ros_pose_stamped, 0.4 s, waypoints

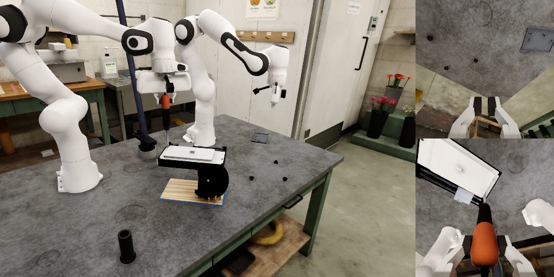R 324 -63 395, 2 -1 -100, -34 -94 0, 34. L 434 501 300, 0 0 -100, -57 82 0, 9. Camera 1133 -550 649, -69 60 -41, 65 76 2
right_pose: {position: {x: 0.3241, y: -0.0627, z: 0.3949}, orientation: {x: 0.985, y: -0.173, z: 0.009, w: 0.003}}
right_gripper: {position: 0.0340}
left_pose: {position: {x: 0.4337, y: 0.5015, z: 0.3002}, orientation: {x: 0.300, y: -0.954, z: 0.000, w: 0.000}}
left_gripper: {position: 0.0086}

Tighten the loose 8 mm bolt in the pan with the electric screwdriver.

right_pose: {position: {x: 0.3231, y: -0.0636, z: 0.3906}, orientation: {x: 0.985, y: -0.173, z: 0.006, w: 0.001}}
right_gripper: {position: 0.0242}
left_pose: {position: {x: 0.4337, y: 0.5015, z: 0.3002}, orientation: {x: 0.300, y: -0.954, z: 0.000, w: 0.001}}
left_gripper: {position: 0.0093}
